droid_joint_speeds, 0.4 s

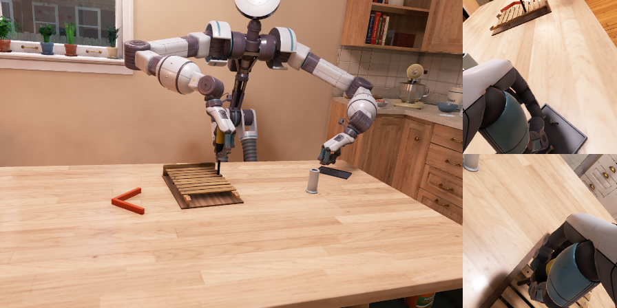R joints 95 62 -88 103 62 -55 28, 725 -321 136, -11 -12 -99, 93 33 -14, 19, tips 22 39 153, 34 77 154, 8 80 154. L joints 72 55 -70 93 101 -55 -46, 642 223 33, -16 -5 -99, -31 95 0, 0, tips 24 -50 133, 28 -65 135, 9 -54 88. Torso joints 490. Base. Camera 2050 -702 539, -91 30 -29, 29 96 8

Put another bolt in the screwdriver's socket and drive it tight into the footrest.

[0.01, 0.01, 0.01, 0.02, 0.01, -0.02, -0.01, 0.96, 0.000, 0.000, 0.000, 0.000, 0.000, 0.000, 0.000, 0.000, 0.000, 0.00, 0.00, 0.00, 0.00, 0.00, 0.00, 0.00, 1.00, 0.000, 0.000, 0.000, 0.000, 0.000, 0.000, 0.000, 0.000, 0.000, 0.000, 0.000, 0.000, 0.000]
